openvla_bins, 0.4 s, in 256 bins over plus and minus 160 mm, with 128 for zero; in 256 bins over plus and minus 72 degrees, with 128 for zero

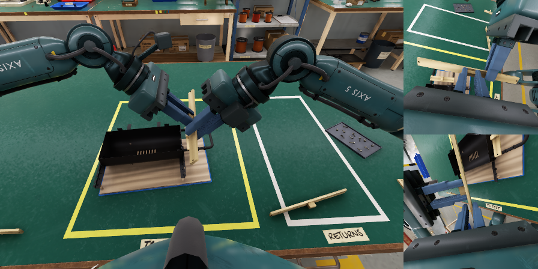R -14 -7 395, -71 53 46, 70 48 53, 11. L -31 -39 423, 69 48 54, 5 71 -70, 17. Base. Camera 500, 0 -71 -71

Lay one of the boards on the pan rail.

131 126 126 128 128 128 45 128 128 128 128 128 128 0 128 128 128
